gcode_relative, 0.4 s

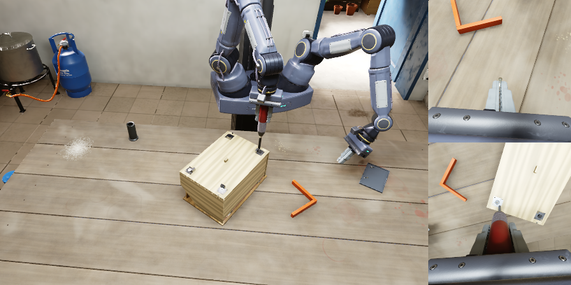R 427 -125 316, -1 1 -100, -42 -91 -1, 32. L 485 230 88, 5 -54 -84, -100 -4 -3, 2. Base. Camera 1309 -475 1033, -73 14 -67, 18 98 1

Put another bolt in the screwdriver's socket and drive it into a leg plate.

T1 G91 G1 X-0.1 Y0.0 Z-0.7 A0.0 B0.0 C0.0 S21.6
T2 G91 G1 X-6.3 Y-87.1 Z23.5 A-17.4 B-0.4 C0.9 S0.0
